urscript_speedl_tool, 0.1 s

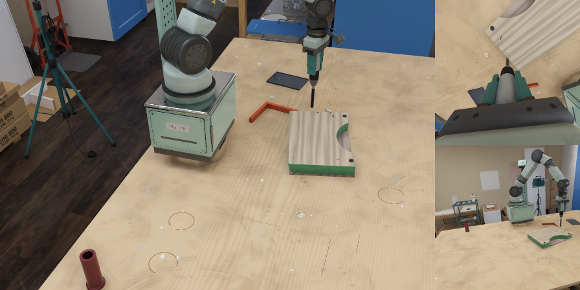R 292 779 1501, 1 100 0, -61 1 -79, 32. Camera 1749, -3 58 81, 100 5 0

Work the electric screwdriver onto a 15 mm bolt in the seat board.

speedl(in_tool([0.000, 0.000, 0.000, 0.00, 0.00, 0.00]), a=5)
rq_move(255)
